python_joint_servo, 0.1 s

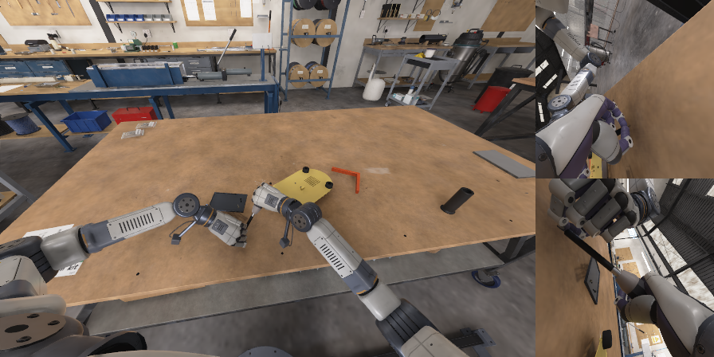R joints 31 10 -49 93 48 -28 -62, 577 144 80, 73 39 -56, -13 88 45, 0, tips 35 64 103, 20 38 67, 6 37 68, -9 32 63, -22 31 61. L joints 31 63 -53 113 105 -50 -109, 436 172 11, 46 -33 -82, 52 85 -5, 0, tips 19 -40 106, 19 -53 107, 7 -45 63, -10 -43 56, -22 -42 51. Torso joints 622. Base. Head 12 42. Camera 132 17 581, 73 15 -67, 20 -98 0
right.servo_j([0.549, 0.167, -0.852, 1.622, 0.843, -0.489, -1.082])
right.gripper.move(0.000)
right.move_thumb(0.035, 0.064, 0.103)
right.move_index(0.020, 0.038, 0.067)
right.move_middle(0.006, 0.037, 0.068)
right.move_ring(-0.009, 0.032, 0.063)
right.move_little(-0.022, 0.031, 0.061)
left.servo_j([0.538, 1.101, -0.919, 1.967, 1.831, -0.872, -1.901])
left.gripper.move(0.000)
left.move_thumb(0.019, -0.040, 0.106)
left.move_index(0.019, -0.053, 0.107)
left.move_middle(0.007, -0.045, 0.063)
left.move_ring(-0.010, -0.043, 0.056)
left.move_little(-0.022, -0.042, 0.051)
torso.move(0.622)
base.move(0.000, 0.000, 0.000)
head.move(0.206, 0.731)

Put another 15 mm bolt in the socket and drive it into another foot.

right.servo_j([0.534, 0.159, -0.851, 1.624, 0.820, -0.489, -1.074])
right.move_thumb(0.035, 0.066, 0.102)
right.move_index(0.021, 0.047, 0.057)
right.move_middle(0.005, 0.046, 0.058)
right.move_ring(-0.010, 0.043, 0.052)
right.move_little(-0.022, 0.039, 0.046)
left.servo_j([0.543, 1.098, -0.918, 1.967, 1.830, -0.872, -1.898])
left.move_thumb(0.018, -0.045, 0.103)
left.move_index(0.020, -0.049, 0.105)
left.move_little(-0.021, -0.042, 0.052)
head.move(0.205, 0.731)
